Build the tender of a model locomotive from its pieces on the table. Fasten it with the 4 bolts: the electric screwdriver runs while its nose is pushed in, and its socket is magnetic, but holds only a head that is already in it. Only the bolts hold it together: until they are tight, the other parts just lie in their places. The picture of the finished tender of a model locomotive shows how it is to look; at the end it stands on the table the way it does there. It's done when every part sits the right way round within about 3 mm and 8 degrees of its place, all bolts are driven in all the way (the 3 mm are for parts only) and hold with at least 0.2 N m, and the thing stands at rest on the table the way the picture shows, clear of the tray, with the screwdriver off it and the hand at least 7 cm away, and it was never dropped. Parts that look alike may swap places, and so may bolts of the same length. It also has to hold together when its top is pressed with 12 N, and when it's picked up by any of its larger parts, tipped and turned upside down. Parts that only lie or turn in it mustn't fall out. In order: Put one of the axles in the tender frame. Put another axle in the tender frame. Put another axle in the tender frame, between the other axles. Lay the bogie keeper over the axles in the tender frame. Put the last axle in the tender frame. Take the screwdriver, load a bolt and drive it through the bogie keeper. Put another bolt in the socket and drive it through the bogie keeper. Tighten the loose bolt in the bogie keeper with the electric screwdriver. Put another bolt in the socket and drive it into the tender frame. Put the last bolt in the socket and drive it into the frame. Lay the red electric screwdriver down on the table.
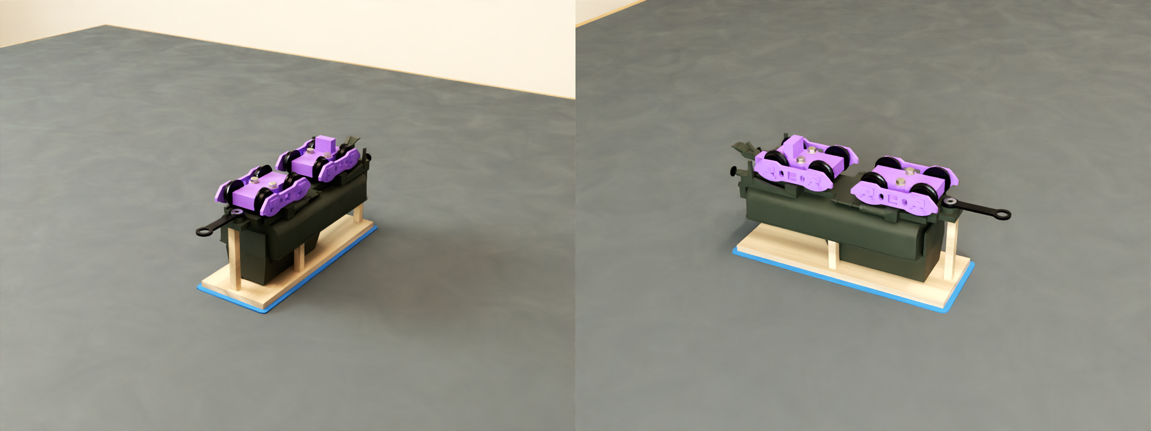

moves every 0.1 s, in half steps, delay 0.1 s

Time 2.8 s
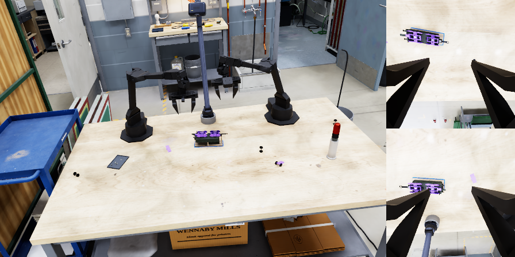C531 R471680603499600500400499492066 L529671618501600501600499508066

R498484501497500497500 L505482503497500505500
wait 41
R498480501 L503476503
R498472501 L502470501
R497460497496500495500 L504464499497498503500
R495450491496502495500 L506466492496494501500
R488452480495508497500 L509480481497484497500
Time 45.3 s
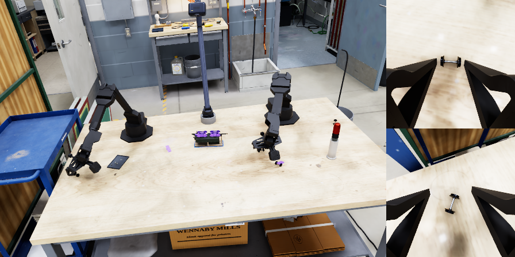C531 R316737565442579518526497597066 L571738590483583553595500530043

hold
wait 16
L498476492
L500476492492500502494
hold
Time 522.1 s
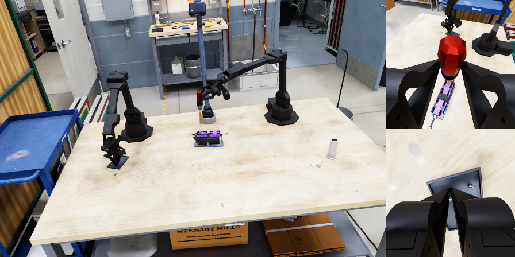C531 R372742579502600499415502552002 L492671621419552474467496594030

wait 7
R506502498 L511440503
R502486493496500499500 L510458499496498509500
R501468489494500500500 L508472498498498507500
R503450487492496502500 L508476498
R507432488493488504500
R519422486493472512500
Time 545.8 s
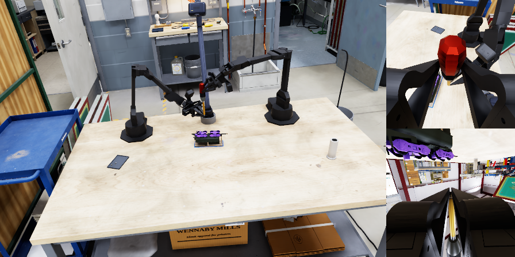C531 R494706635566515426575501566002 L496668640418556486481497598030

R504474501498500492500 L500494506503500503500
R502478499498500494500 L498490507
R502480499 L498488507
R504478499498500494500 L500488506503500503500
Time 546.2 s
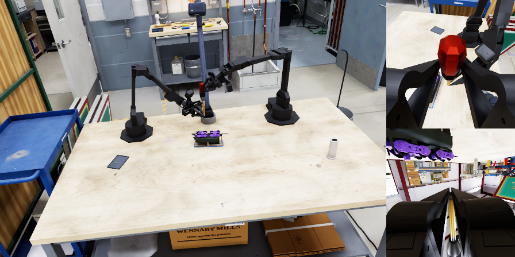C531 R494707635565516426575501566002 L495667640418556487481496598030

R504478499
hold
R504478499498500494504
hold
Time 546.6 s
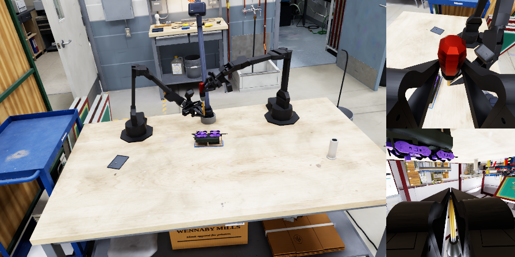C531 R494707635565516426575501566001 L495667640418556487481496598030

hold
hold
hold
R504478499498500494515
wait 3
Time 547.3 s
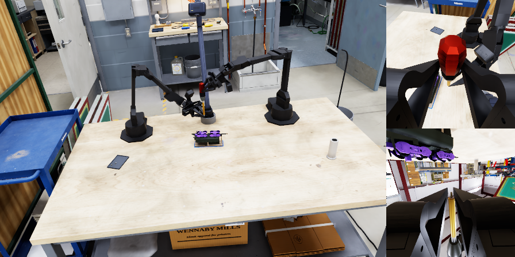C531 R494707635565516426575501566013 L495667640418556487481495598030

L499486504
R504480499 L501478504499500504500
R504482499 L501468502498500507500
R504484499 L502454501496500509500
R502486499501500496500 L504442501494500510500
L504436499
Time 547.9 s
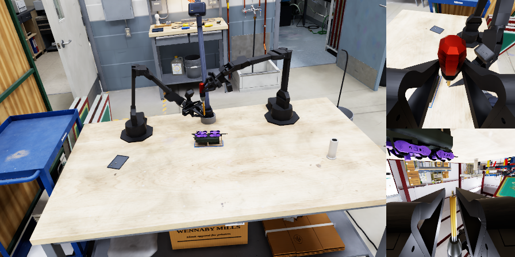C531 R494707635565516426575501566016 L496667640418556487481495598030

L504436501
L504440501
L504444501
hold
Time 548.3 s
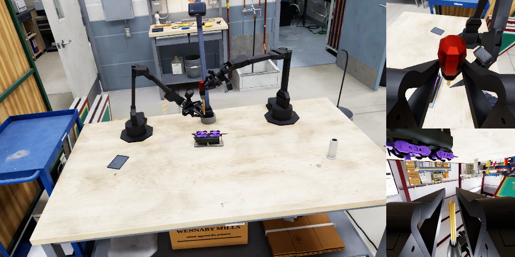C531 R494707635565516426575501566016 L496664640418556487481496598030

hold
hold
hold
hold
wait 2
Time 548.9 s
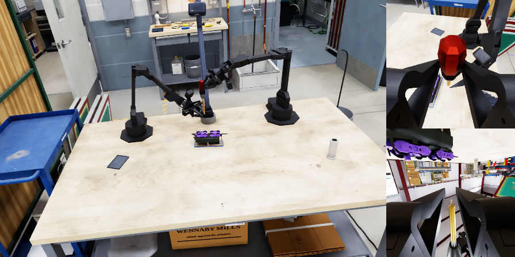C531 R494707635565516426575501566016 L496663640418556487481496598030

hold
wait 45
L504462501
R495478505500500494500 L500468500498500507500
R489472512500500492500 L498468499
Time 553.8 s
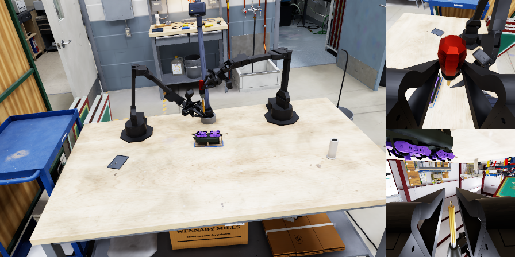C531 R494707635565516426575501566016 L495663640418556487481496598030

R479470521 L497458497499498504500
R468470528501502489500 L498450492
R460472522503506489500 L495450483499496504500
R453480509507512488500 L491456469498494507500
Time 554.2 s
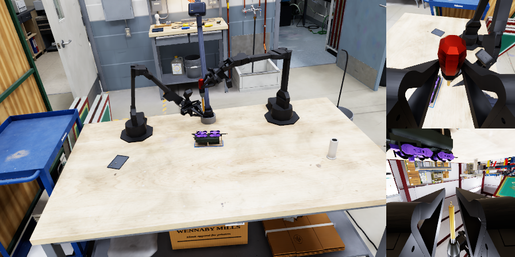C531 R491707638565515425575501566016 L495661640418556487481496598030

R448484477511522488500 L486476450498488509500
R444488447517532487500 L482498435498484509500
R444490418524544481500 L481526418500480508500
R444490397529552477504 L483546409500480506500
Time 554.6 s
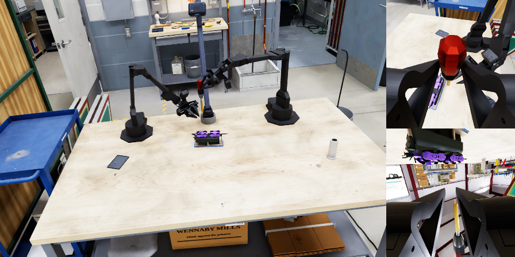C531 R483708633554520418584494554016 L493662632419556482475495597030

R437492389528558475500 L488554412500480506500
R433490388530562473500 L492556421499482504500
R427492390529564469500 L497546438499486504500
R420494392528566467500 L500532454499490504500
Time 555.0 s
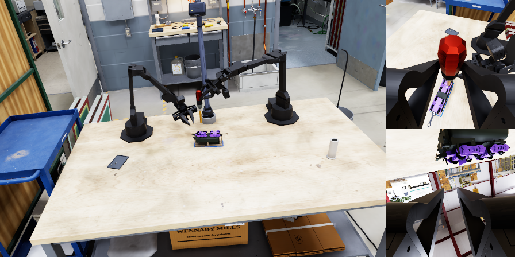C531 R472711616528529408595480523020 L491673619421555474466495594030

R411498396526566466500 L502518470
R403500405524568466500 L501504483497496505500
R394504411523572462500 L502494491
R389506417522574461500
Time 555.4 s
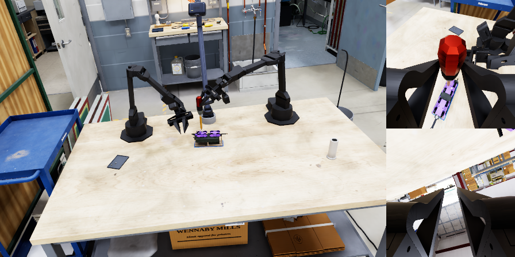C531 R459714603502539408594468489020 L491677616421555472464495593030

R386506426520578459500
R382506434519580455504
R382508442516584454500
R381510446513588451500
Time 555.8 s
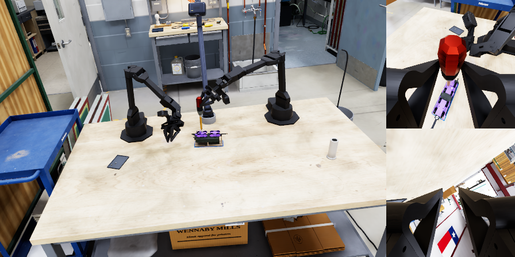C531 R440719592473552419574458448024 L491677616421555472464495593030

R377510456511592449500
R374510465508598446500
R375508475505602445500
R376508481501606444500
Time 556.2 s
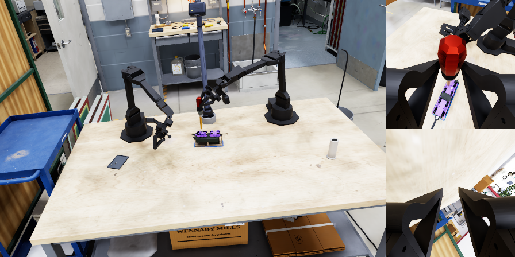C531 R420724586451566443529451418024 L491677616421555472464495593030

R384506485496608443500
R391504489492612444504
R398500491490612443500
R407494493486614444500
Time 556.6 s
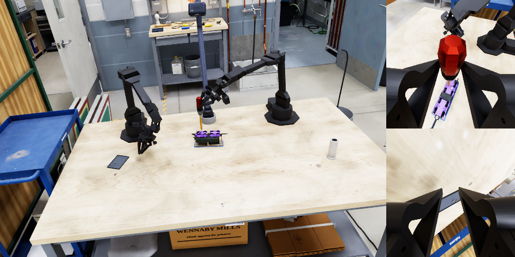C531 R402729585447581476466454418028 L491677616421555472464495593030

R412490491483614447500
R418486488480614450500
R420480483478614450500
R422474481474614451500
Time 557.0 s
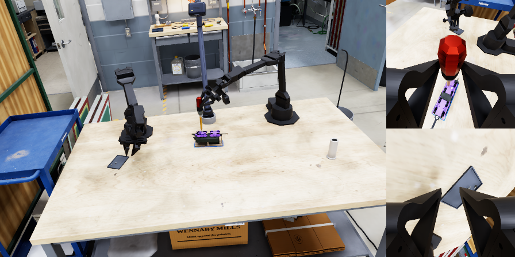C531 R388731585463593501416467458028 L491677616421555472464495593030

R421468477470612454500
R420466475470610459505
R425474476473598464500
R436486479477584471500
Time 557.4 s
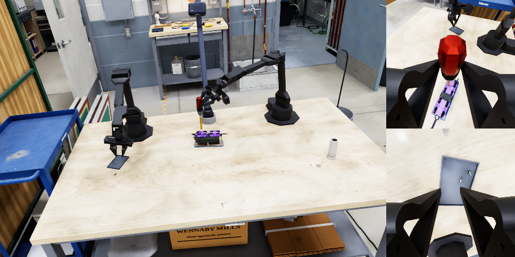C531 R376730584489599507402488517033 L491677616421555472464495593030

R450502485483562478497
R466514491489544484500
R481520497
R492522502
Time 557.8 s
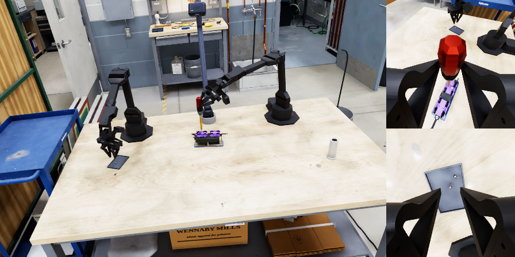C531 R369731582502600501413501549030 L491677616421555472464495593030

R496516501499506498500
R498508501
hold
hold
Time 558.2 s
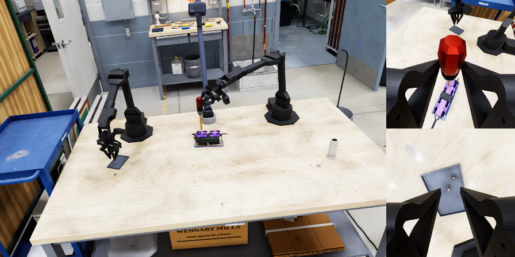C531 R368733583503600501414502551030 L491678616421555472464495593030

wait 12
R499500498
hold
hold
hold
hold
hold
hold
hold
hold
hold
R499502498500502500493
R501506498
R503514497
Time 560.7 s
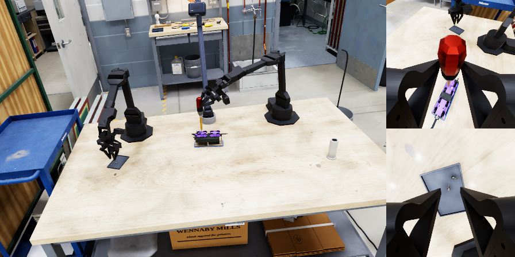C531 R368733583503600501414502552029 L491678616421555472464495593030

R503522497498500501493
R503528497
R504528499500500500495
R502524499500502500500
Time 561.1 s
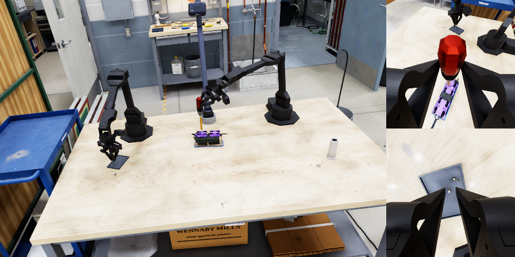C531 R368737583503600501415502552012 L491678616421555472464495593030

R502518499
hold
hold
hold
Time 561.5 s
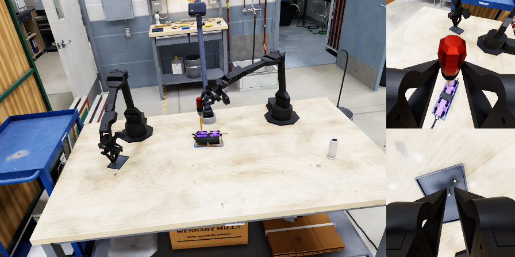C531 R369739583503600501415502552011 L491678616421555472463495593030

hold
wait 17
R503502497
R503506497
R503508497
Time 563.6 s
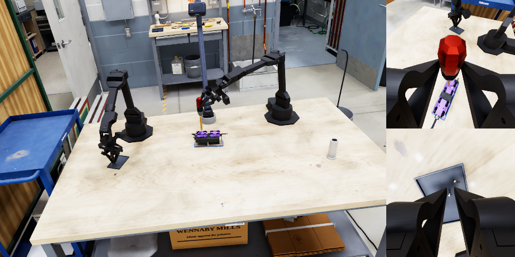C531 R369740583503600501415502553011 L491678616421555472463495593030

R503510497
R502508499
R502506499
R502504499
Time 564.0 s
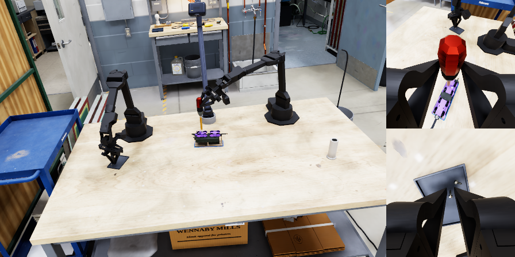C531 R369741582503600501415502553011 L491678616421555472463495593030

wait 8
R502502499
hold
R502504499
hold
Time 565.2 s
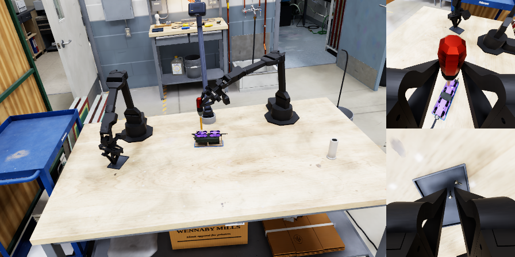C531 R369741583503600501415502553011 L491678616422555472463495593030

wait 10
R502502499
R499504498
hold
hold
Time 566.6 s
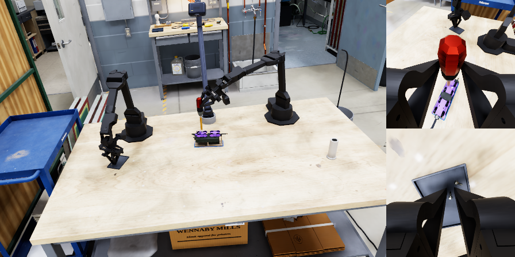C531 R369742583503600501415502553011 L491678616422555472463495593030

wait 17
R499500496
R498496492
R497492490
R497488488
hold
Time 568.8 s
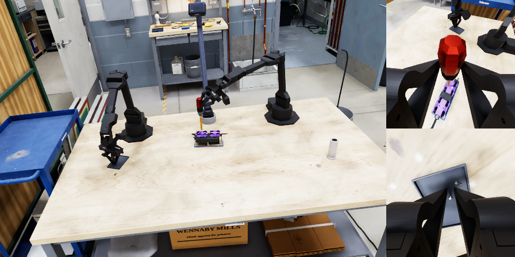C531 R369742582503600502415502553011 L491678616422556472463495593030

R497488490
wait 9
R498494492
R498498499
R498504501
R499510502
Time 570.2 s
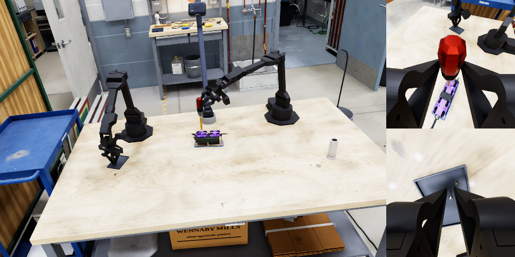C531 R369741582504600502415502553011 L491678616422556472463495593030

R499512502
hold
hold
hold
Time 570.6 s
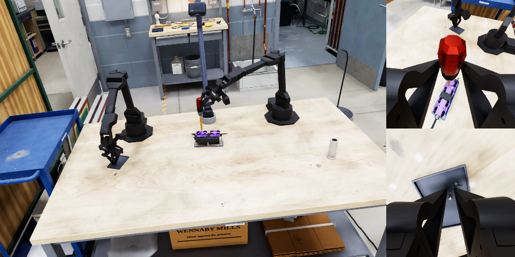C531 R369742582503600501415502553011 L491678616422556472463495593030

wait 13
R499508502500500500496
hold
R499508502500500500496
R499508502500500500497
hold
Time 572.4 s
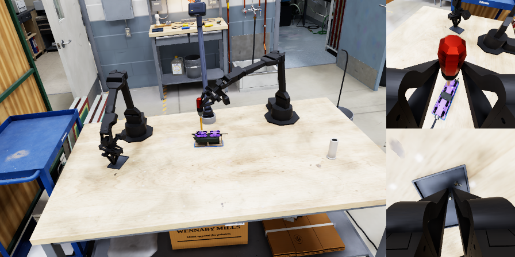C531 R369742582503600501415502553006 L491678616422556472463495593030

hold
hold
R499508502500500500497
hold
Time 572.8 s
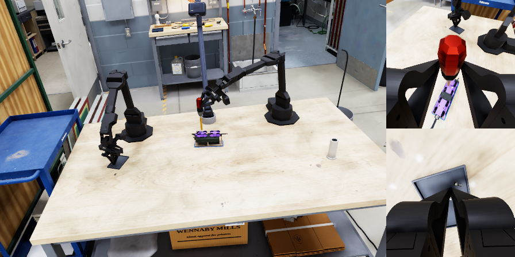C531 R369742582503600501415502553002 L491678616422556472463495593030

hold
R499508502500500500504
hold
hold
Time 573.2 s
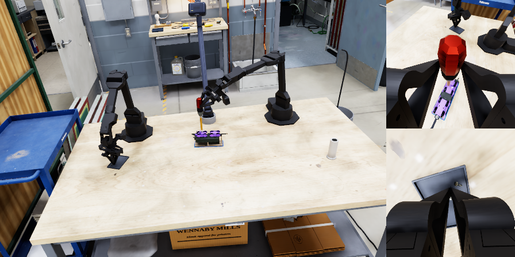C531 R369742582503600501415502552002 L491679616422556472463495593030

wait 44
L500474500
L498478501
L498484501
L498490501
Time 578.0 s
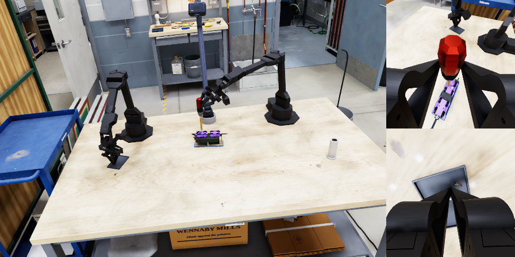C531 R369742582503600500415502553002 L491679616422555472463495593030

L499496502
L499498502
L499500502
L499498502
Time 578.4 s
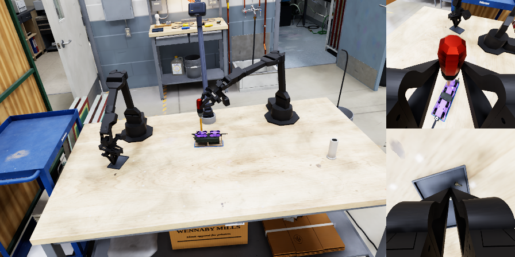C531 R369742582503600500415502553002 L491680616421555472463495593030

hold
hold
hold
hold
hold
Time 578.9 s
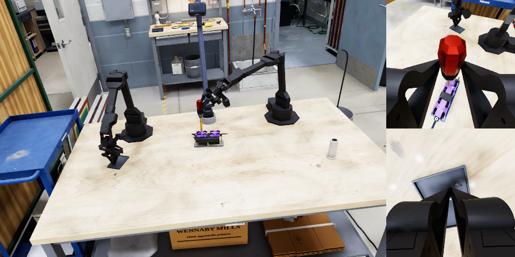C531 R369742582503600500415503553002 L491682616421555472463495593030

hold
hold
hold
hold
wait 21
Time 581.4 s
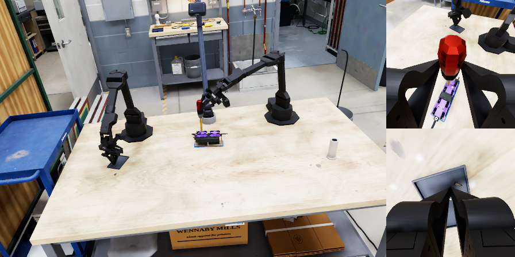C531 R369742582503600500415503553002 L491682616421555472463495593030

hold
hold
hold
hold
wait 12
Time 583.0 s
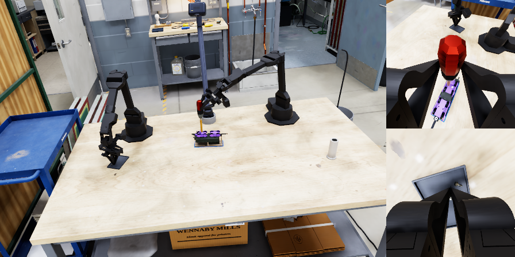C531 R369742582503600500415503553002 L491682616421555472463495593030

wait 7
L499482502
L499484502
hold
L499486502
L499486502
L499488502
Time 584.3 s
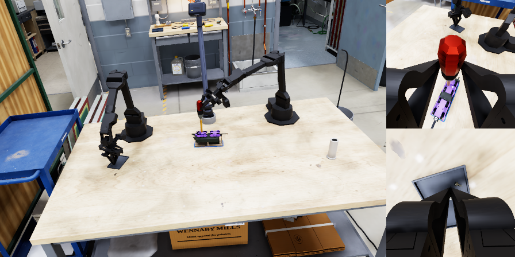C531 R369742582503600500415503553002 L491683616421555472463495593030

R499508502502500499500
L499486502
L499486502
hold
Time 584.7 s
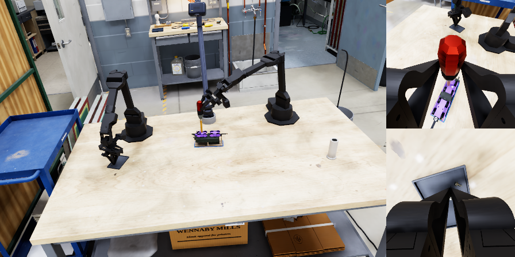C531 R369742582503600500415503553002 L491683616421555472463495593030

hold
L499484502
hold
hold
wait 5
